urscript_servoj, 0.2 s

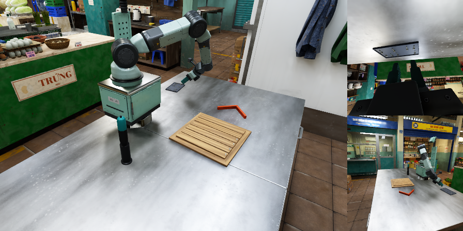R joints -51 67 24 88 26 49 40, 51 470 87, -71 4 -70, 3 -100 -9, 25. Camera 711 -725 649, -45 72 -53, 84 54 2
servoj([-0.8869, 1.1622, 0.4233, 1.5312, 0.4481, 0.8626, 0.7038])
rq_move(187)

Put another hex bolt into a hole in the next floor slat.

servoj([-0.9374, 1.2486, 0.4690, 1.4173, 0.4789, 0.9119, 0.7255])
